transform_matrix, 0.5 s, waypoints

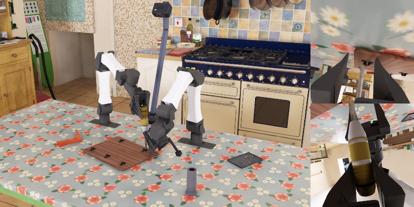R 283 116 952, 41 78 -47, -88 48 2, 36. L 286 178 784, -21 -63 -74, 96 -29 -3, 55. Camera 1764 1012 1600, -83 -47 -32, -49 87 -1
right matrix: -0.243 -0.878 0.414 0.283 -0.402 0.479 0.780 0.116 -0.883 0.023 -0.469 0.952; gripper: 0.036
left matrix: 0.195 0.958 -0.211 0.286 0.719 -0.286 -0.633 0.178 -0.667 -0.028 -0.745 0.784; gripper: 0.055

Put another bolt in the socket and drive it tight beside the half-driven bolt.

right matrix: -0.244 -0.877 0.414 0.283 -0.403 0.479 0.780 0.116 -0.882 0.023 -0.470 0.952; gripper: 0.026
left matrix: 0.196 0.958 -0.211 0.286 0.719 -0.287 -0.633 0.178 -0.666 -0.028 -0.745 0.784
